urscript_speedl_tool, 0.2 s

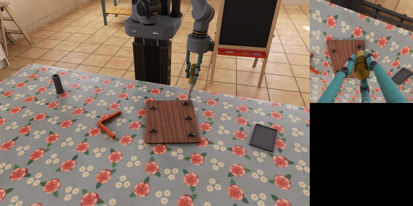R 177 588 988, -6 100 -3, 73 6 68, 36. Base. Camera 766, -1 60 80, 100 1 0

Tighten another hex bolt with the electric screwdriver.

speedl(in_tool([0.000, 0.000, 0.005, 0.00, 0.00, 0.00]), a=5)
rq_move(255)
set_base([0.000, 0.000, 0.00])
